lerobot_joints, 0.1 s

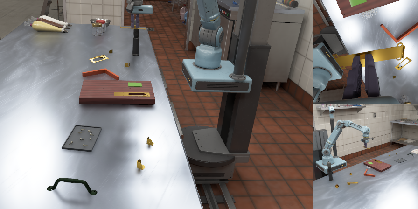R joints -54 28 -31 82 -12 89 89, 499 294 280, 0 -1 -100, 100 -4 0, 7. Torso joints 430. Base. Camera 566 1741 586, -12 -90 -43, -99 10 7
{"j1.pos": -54.0, "j2.pos": 27.8, "j3.pos": -30.9, "j4.pos": 82.0, "j5.pos": -11.9, "j6.pos": 88.6, "j7.pos": 88.6, "grip.pos": 10, "t1.pos": 429.8, "forward.pos": 0.0, "left.pos": 0.0, "turn_left.pos": 0.0}

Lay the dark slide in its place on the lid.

{"j1.pos": -56.6, "j2.pos": 32.0, "j3.pos": -30.2, "j4.pos": 78.7, "j5.pos": -9.7, "j6.pos": 87.4, "j7.pos": 91.9, "grip.pos": 6, "t1.pos": 429.8, "forward.pos": 0.0, "left.pos": 0.0, "turn_left.pos": 0.0}
